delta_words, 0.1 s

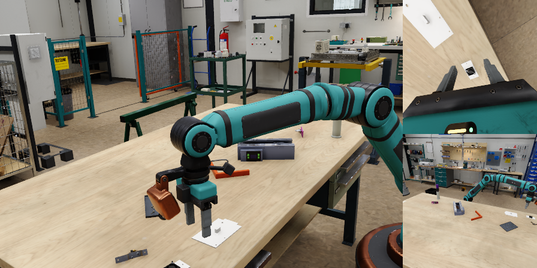R -31 490 818, 0 100 -2, 54 -1 -84, 62. Base. Camera 1361, -1 30 95, 100 5 0

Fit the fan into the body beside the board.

R right 0 tipaway 0 open 3 B500500500
